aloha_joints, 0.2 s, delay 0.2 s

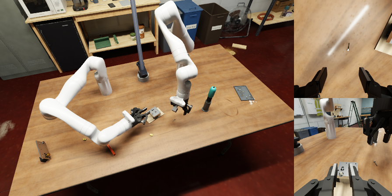R joints -35 89 -66 88 1 64 107, 428 -87 109, -48 85 -22, 88 48 -8, 23. L joints 54 41 46 102 -36 53 -122, 479 130 102, 1 0 -100, -78 -62 0, 65. Camera 1001 -186 923, -64 13 -76, 26 96 -5
[0.950, 0.710, 0.796, 1.772, -0.629, 0.924, -2.121, 0.76, -0.612, 1.554, -1.143, 1.537, 0.011, 1.114, 1.865, 0.27]

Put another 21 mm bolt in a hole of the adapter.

[0.954, 0.583, 0.945, 1.780, -0.543, 1.057, -2.283, 0.76, -0.365, 1.221, -1.065, 1.569, 0.091, 0.927, 1.626, 0.26]
